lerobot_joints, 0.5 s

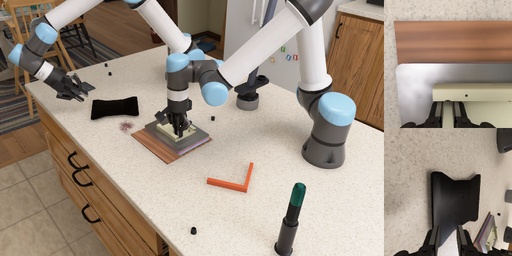R joints -17 37 79 72 82 98, 598 -412 87, -62 34 -70, -62 34 71, 24. L joints 34 19 115 134 90 35, 415 18 52, 0 0 -100, 2 -100 0, 12. Camera 1036 817 761, -54 -62 -57, -76 65 1
{"right_j1.pos": -17.5, "right_j2.pos": 37.2, "right_j3.pos": 79.3, "right_j4.pos": 72.1, "right_j5.pos": 81.7, "right_j6.pos": 98.3, "right_grip.pos": 28, "left_j1.pos": 34.2, "left_j2.pos": 18.9, "left_j3.pos": 115.3, "left_j4.pos": 134.4, "left_j5.pos": 90.1, "left_j6.pos": 35.3, "left_grip.pos": 14}

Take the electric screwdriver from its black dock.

{"right_j1.pos": -17.5, "right_j2.pos": 37.2, "right_j3.pos": 79.3, "right_j4.pos": 72.2, "right_j5.pos": 81.7, "right_j6.pos": 98.3, "right_grip.pos": 28, "left_j1.pos": 34.2, "left_j2.pos": 17.2, "left_j3.pos": 114.6, "left_j4.pos": 132.0, "left_j5.pos": 90.1, "left_j6.pos": 35.3, "left_grip.pos": 14}
